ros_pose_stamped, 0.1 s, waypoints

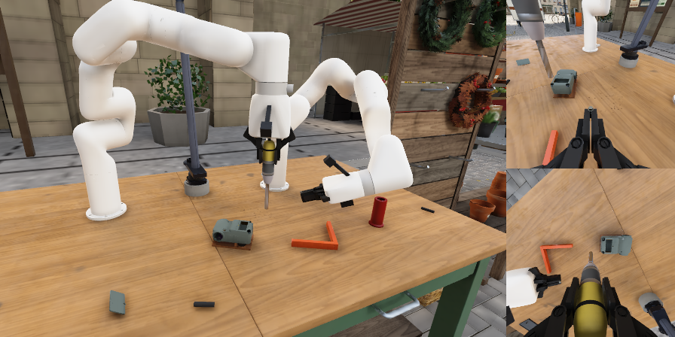R 439 94 278, 0 1 -100, -53 -85 -1, 31. L 425 247 128, -51 -79 -34, -84 54 3, 2. Camera 1054 -230 480, -86 39 -33, 41 91 3
right_pose: {position: {x: 0.4393, y: 0.0938, z: 0.2780}, orientation: {x: -0.961, y: 0.277, z: 0.002, w: 0.005}}
right_gripper: {position: 0.0314}
left_pose: {position: {x: 0.4250, y: 0.2471, z: 0.1283}, orientation: {x: 0.401, y: -0.712, z: 0.267, w: 0.510}}
left_gripper: {position: 0.0017}

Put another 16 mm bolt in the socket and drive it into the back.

right_pose: {position: {x: 0.4395, y: 0.0935, z: 0.2792}, orientation: {x: -0.961, y: 0.277, z: 0.002, w: 0.005}}
right_gripper: {position: 0.0007}
left_pose: {position: {x: 0.4618, y: 0.1860, z: 0.1140}, orientation: {x: 0.378, y: -0.689, z: 0.297, w: 0.542}}
left_gripper: {position: 0.0000}
